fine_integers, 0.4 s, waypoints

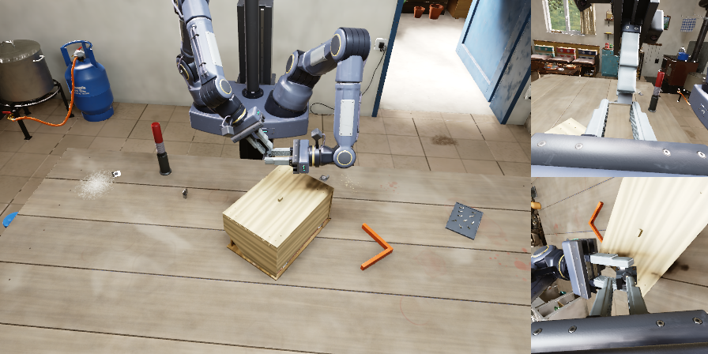R 456 96 316, 1 62 -79, 1 -79 -62, 18. L 461 108 284, 0 -100 -10, -100 0 0, 30. Base. Camera 1379 173 1033, -74 -6 -67, -9 100 1
45589,9553,31567,-24760,-36,-178,1843,46091,10835,28408,12804,-12784,11638,2968,0,0,0

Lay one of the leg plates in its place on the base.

45507,9812,31188,-24753,-38,-182,43,46089,10819,28412,12801,-12784,11638,12,5,6,0
